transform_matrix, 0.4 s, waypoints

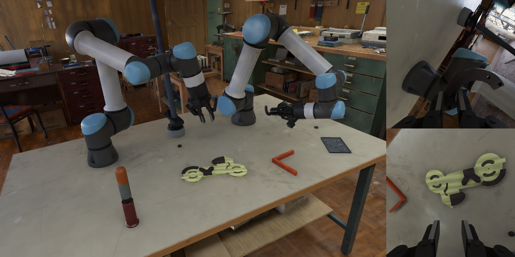R 413 -6 1023, 5 26 -97, -57 -79 -24, 30. L 352 407 926, -88 -41 -23, 1 -51 86, 16. Camera 1285 -443 1445, -83 35 -44, 42 90 -7
right matrix: 0.819 -0.572 0.046 0.413 -0.564 -0.785 0.256 -0.006 -0.110 -0.235 -0.966 1.023; gripper: 0.030
left matrix: 0.466 0.014 -0.884 0.352 -0.756 -0.513 -0.407 0.407 -0.460 0.858 -0.229 0.926; gripper: 0.016

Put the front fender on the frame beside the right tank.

right matrix: 0.894 -0.196 0.403 0.398 -0.379 -0.810 0.447 0.028 0.239 -0.552 -0.799 1.031
left matrix: 0.395 0.347 -0.850 0.382 -0.737 -0.433 -0.519 0.323 -0.549 0.832 0.085 0.945; gripper: 0.000
